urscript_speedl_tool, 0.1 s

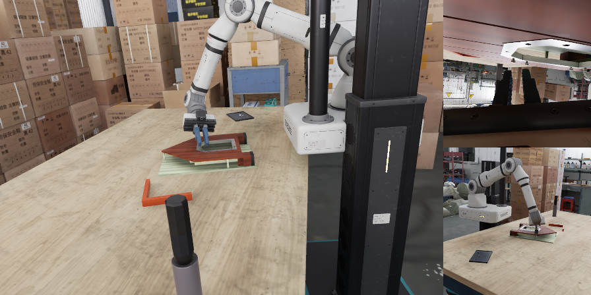R -91 355 1033, 14 47 -87, 95 19 26, 14. Base. Camera 427, -3 34 94, 100 8 0

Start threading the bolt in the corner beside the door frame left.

speedl(in_tool([-0.026, 0.026, 0.010, -0.38, 0.25, -1.30]), a=5)
rq_move(222)
set_base([0.000, 0.000, 0.00])
